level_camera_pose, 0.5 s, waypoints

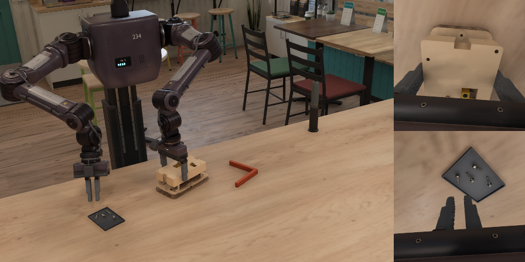R -391 823 1332, 1 94 -34, 100 0 1, 14. L -128 835 1497, 1 100 0, -70 0 71, 98. Base. Camera 1662, -2 41 91, 100 5 0
R402706583501594466600500501014 L468709624501600500430500571098 B500500500

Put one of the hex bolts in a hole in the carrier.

L468709624501600501430500571086
